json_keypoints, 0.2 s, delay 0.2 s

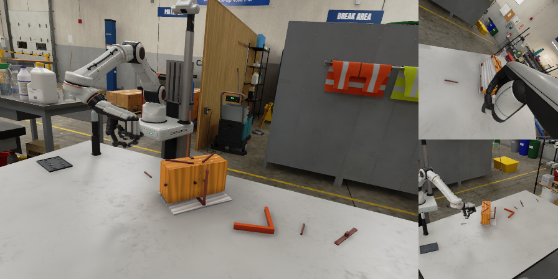R 573 402 166, 3 26 -97, -71 69 16, 0, tips 24 55 154, 26 76 157, 9 62 101, -14 58 90, -30 56 81. Base. Camera 1132 1136 503, -80 -52 -30, -56 82 10
{"arm": {"points": [569.5, 371.5, 282.4, 580.6, 395.4, 164.9, 566.4, 409.1, 168.1], "thumb": [24.2, 55.2, 154.4], "index": [26.5, 76.3, 156.8], "middle": [9.2, 61.6, 100.9], "ring": [-13.9, 57.9, 89.6], "little": [-29.9, 55.7, 81.2]}, "base": [0.0, 0.0, 0.000]}

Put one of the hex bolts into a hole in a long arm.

{"arm": {"points": [536.0, 450.0, 301.0, 557.3, 484.2, 187.5, 541.1, 495.6, 189.7], "thumb": [24.4, 57.1, 153.7], "index": [26.6, 74.8, 156.1], "middle": [9.1, 61.6, 100.7], "ring": [-14.1, 58.1, 89.2], "little": [-30.2, 55.6, 81.9]}}
